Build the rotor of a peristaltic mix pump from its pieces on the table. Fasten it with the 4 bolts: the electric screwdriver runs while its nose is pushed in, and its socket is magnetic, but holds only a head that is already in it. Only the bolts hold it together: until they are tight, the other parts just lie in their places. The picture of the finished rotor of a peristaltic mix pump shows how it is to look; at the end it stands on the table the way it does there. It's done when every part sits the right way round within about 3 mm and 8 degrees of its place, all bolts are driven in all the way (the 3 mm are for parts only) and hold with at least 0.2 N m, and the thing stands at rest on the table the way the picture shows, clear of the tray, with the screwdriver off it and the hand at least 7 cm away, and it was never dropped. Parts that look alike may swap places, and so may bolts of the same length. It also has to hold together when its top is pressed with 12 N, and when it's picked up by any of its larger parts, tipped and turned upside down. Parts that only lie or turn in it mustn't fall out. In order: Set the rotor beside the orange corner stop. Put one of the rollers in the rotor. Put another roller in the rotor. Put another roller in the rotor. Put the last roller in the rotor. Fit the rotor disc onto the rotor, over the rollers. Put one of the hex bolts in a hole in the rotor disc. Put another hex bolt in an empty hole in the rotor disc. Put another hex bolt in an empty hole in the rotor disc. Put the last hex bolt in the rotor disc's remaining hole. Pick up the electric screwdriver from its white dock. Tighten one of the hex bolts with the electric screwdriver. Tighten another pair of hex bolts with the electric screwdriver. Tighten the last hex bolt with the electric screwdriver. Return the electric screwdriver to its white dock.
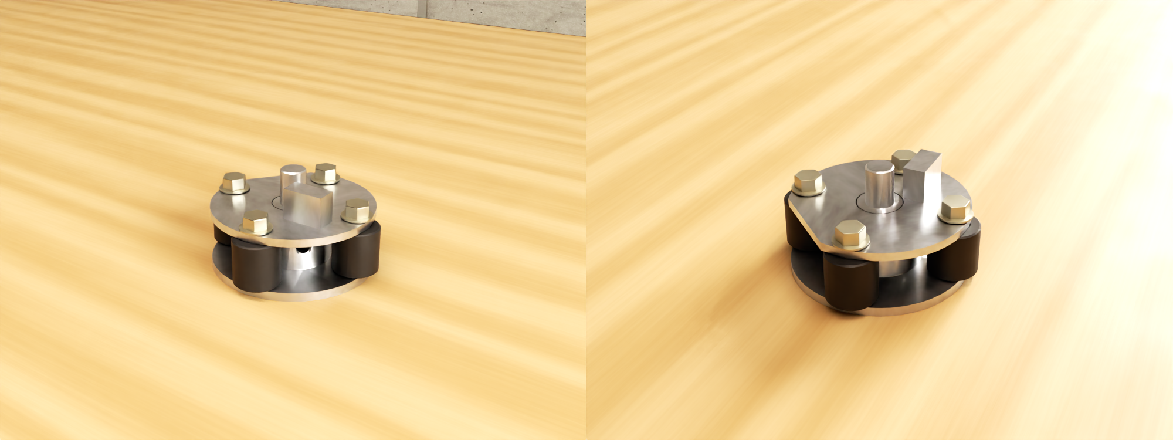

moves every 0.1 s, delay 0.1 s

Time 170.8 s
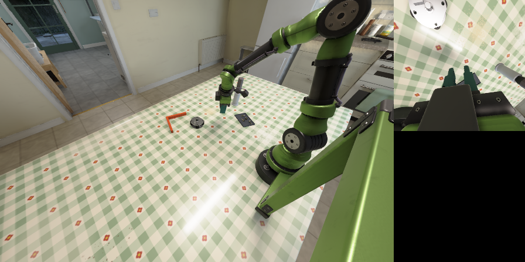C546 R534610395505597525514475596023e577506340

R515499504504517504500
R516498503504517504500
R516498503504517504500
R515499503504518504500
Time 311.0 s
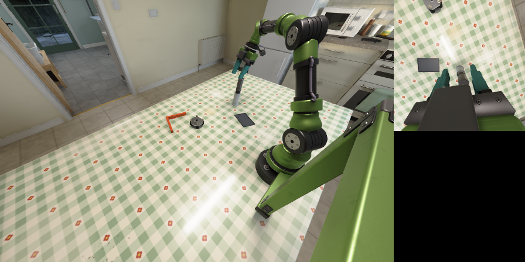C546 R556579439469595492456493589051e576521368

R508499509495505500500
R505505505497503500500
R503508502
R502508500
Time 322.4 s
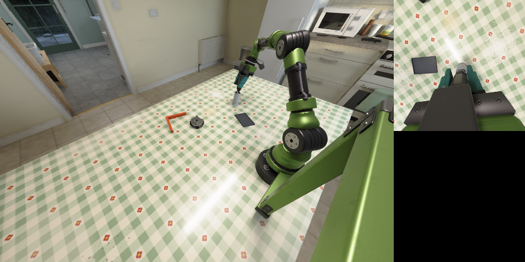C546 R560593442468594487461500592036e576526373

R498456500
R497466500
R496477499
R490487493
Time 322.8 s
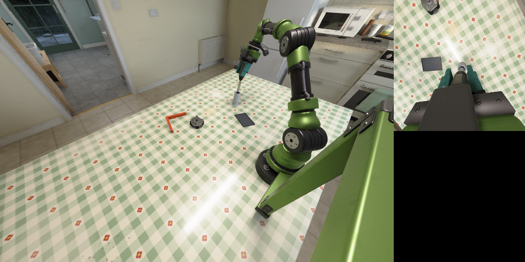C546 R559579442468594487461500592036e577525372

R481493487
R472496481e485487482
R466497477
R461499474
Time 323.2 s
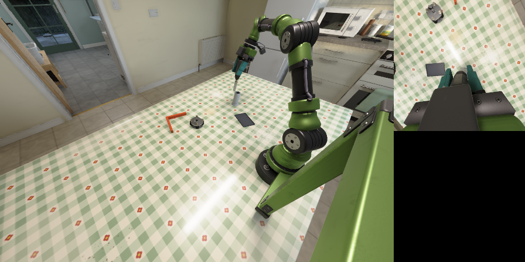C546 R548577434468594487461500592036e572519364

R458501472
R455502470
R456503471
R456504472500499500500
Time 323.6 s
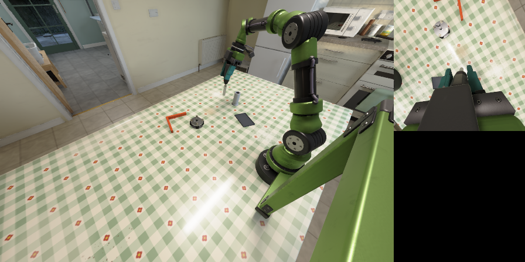C546 R529578421468594487461500592036e567514354

R456505472
R455506471
R456507471
R456509470
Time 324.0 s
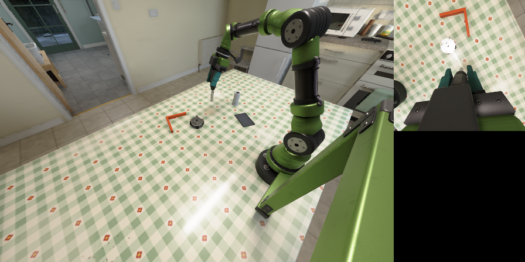C546 R510581408469594487461500592036e563512348

R456511470
R461512474
R469512479
R479511485e488503496
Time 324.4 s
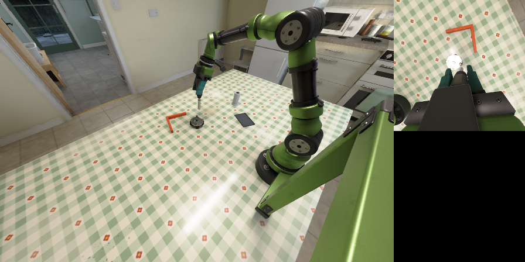C546 R494587397469594487461500592036e558513345

R486510490
R493510495
R498509498
R501505500
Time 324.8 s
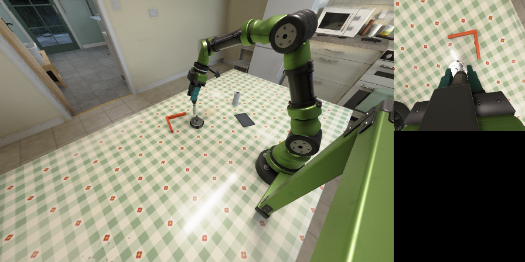C546 R490591393469594487461500592036e555514344

hold
hold
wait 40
R499499499
R497498497
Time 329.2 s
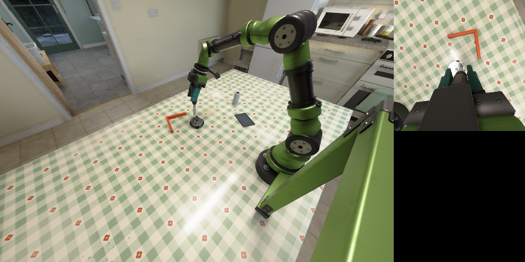C546 R490592394469594487461500592036e555514344

R494498493
R492499490
R492500489
R493501490
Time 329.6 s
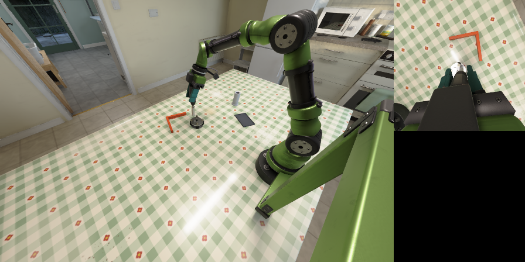C546 R487591390469594487461500592036e554513342

R496503494
R499505497
R500506499
R500506499
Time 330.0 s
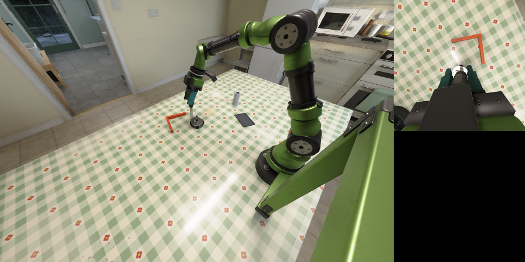C546 R486593388469594487461500592036e554513342

R500505500
R500505500
R500505500
R500505500
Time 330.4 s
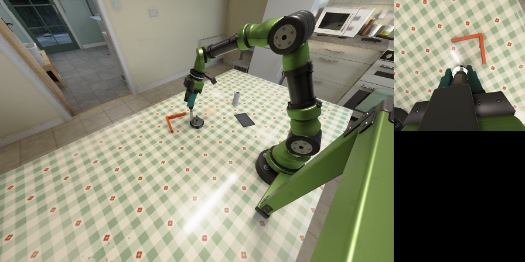C546 R486596388469594486461500592036e553514342

R501506500
R501506499
R500506499
R500505500
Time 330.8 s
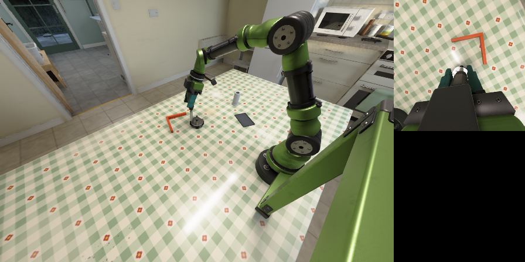C546 R486597387469594486461500592036e553514343

hold
hold
hold
hold
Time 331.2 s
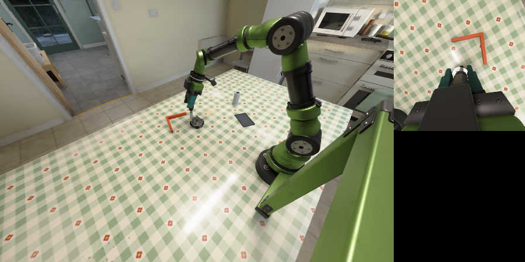C546 R486597387469594486461500592036e553514343

hold
hold
R500501500
R497500501
R494498502
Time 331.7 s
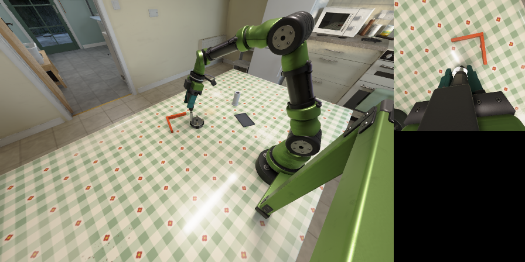C546 R486597387469594486461500592036e553514343

R490498504
R486498505
R486498506
R487498506
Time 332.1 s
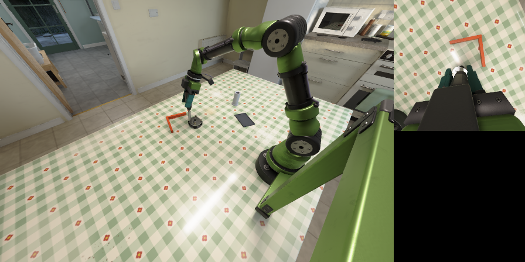C546 R481597389469594486461501592036e549517345

R488498506
R488498506
R488497506
R488498506
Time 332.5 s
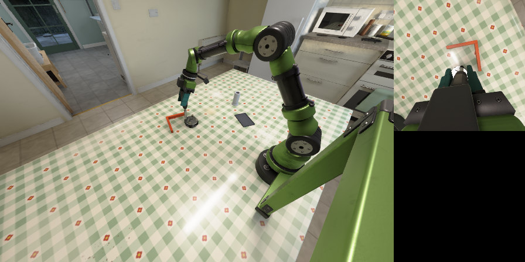C546 R476597392469594486460500592036e546520347

R488499506
R488500506
R487500506
R488499506
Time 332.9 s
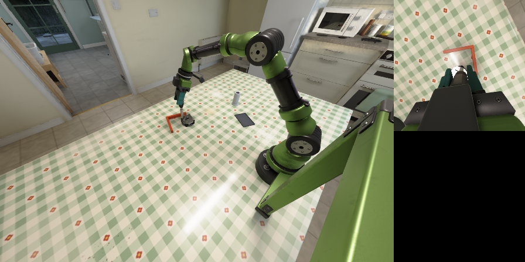C546 R470597394469594486461500592036e542524350

R488499506
R487499507
R487499507
R486499506
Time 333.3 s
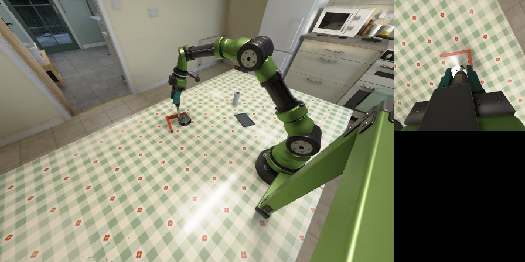C546 R465597397470594486460501592036e538530352

R485500505
R486500505501499502500
R490500504
R494500504
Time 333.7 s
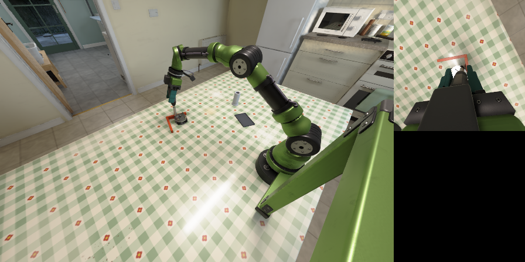C546 R459597398470594486460501592036e535535355

R497501502
R499503502
R499504501
R499505502
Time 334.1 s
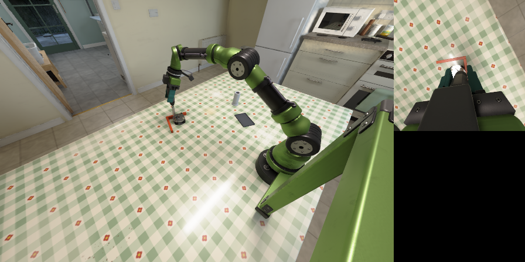C546 R459597399469594486460501592036e534536355

hold
R500504501
R500505501
hold
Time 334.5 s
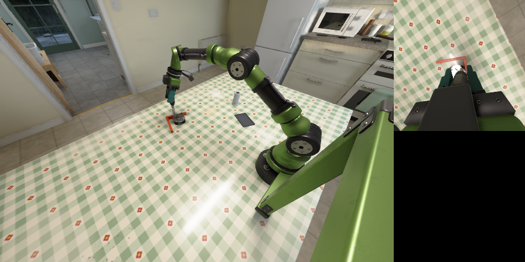C546 R459598399469594486460501592036e534535355

hold
R499505502
hold
hold
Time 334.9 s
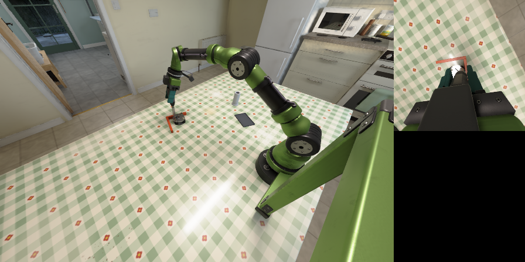C546 R459598399469594486460501592036e534536355

R500505502
hold
R499505501
hold
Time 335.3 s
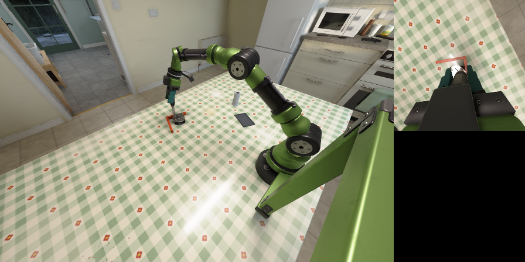C546 R459598399469594486460501592036e534536355

R499505501501500501500
hold
R499505501
R499505501
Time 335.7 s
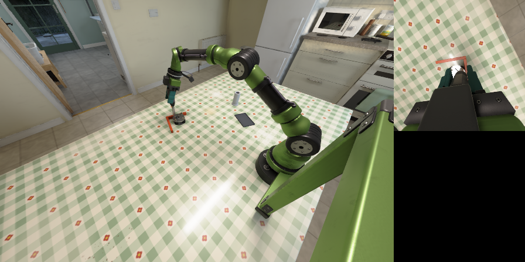C546 R459599399469594486460501592036e534536355

R499505501
R499505501
R499505501
hold
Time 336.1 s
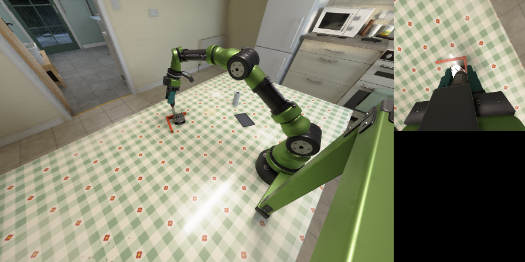C546 R459599399469594486460501592036e534536355

hold
hold
hold
R500504501
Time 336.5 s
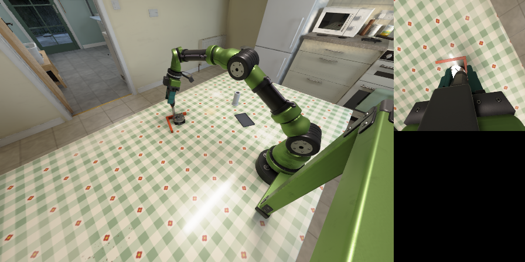C546 R459599399469594486459500591036e534536356

hold
hold
hold
hold
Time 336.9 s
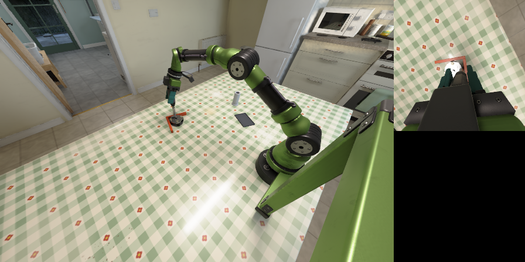C546 R459599399469594486460500592036e534536356

hold
hold
hold
hold
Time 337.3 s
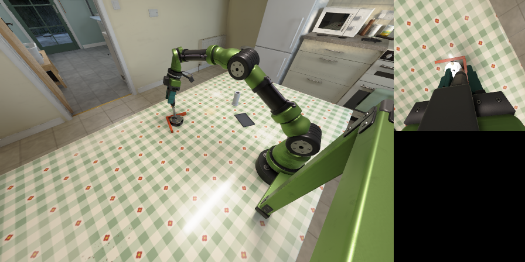C546 R459599399469594486460500592036e534536356

hold
hold
hold
hold
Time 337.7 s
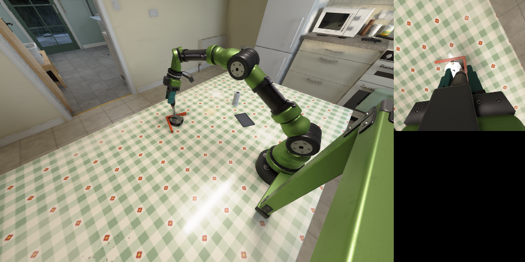C546 R459599399469594486460500592036e534536356

hold
hold
hold
hold
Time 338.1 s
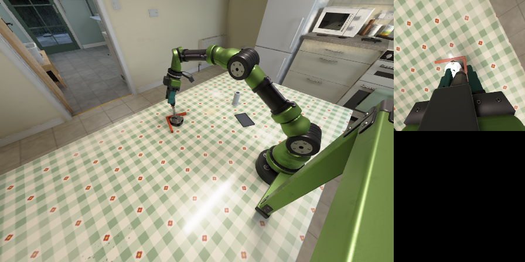C546 R459599399469594486460500592036e534536356

hold
hold
hold
hold
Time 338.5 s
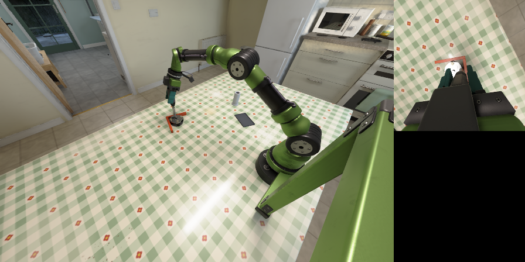C546 R459599399469594486460500592036e534536356

hold
hold
hold
hold
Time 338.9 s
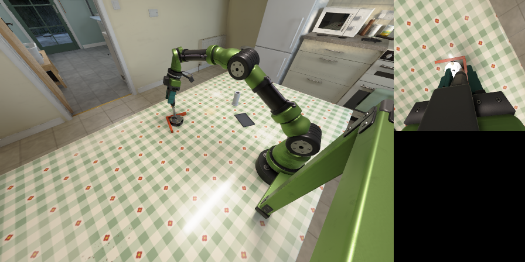C546 R459599399469594486460500592036e534536356

hold
hold
hold
hold
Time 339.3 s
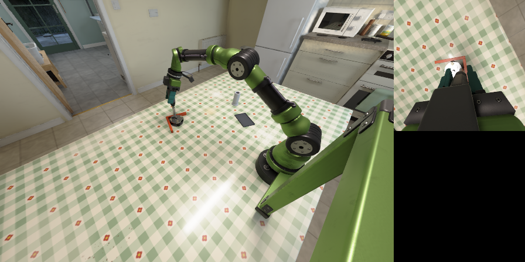C546 R459599399469594486460500592036e534536356

hold
hold
hold
hold
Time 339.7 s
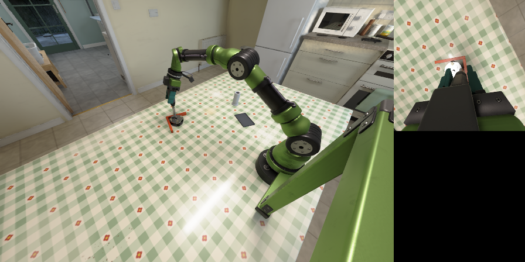C546 R459599399469594486460500592036e534536356

hold
hold
hold
hold
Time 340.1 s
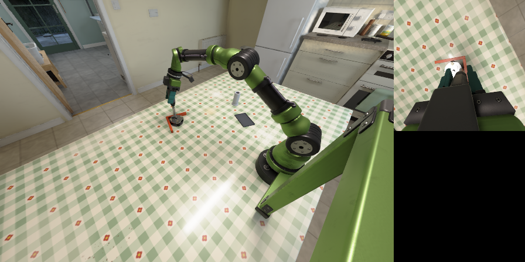C546 R459599399469594486460500592036e534536356

hold
hold
hold
R500502500500500502500
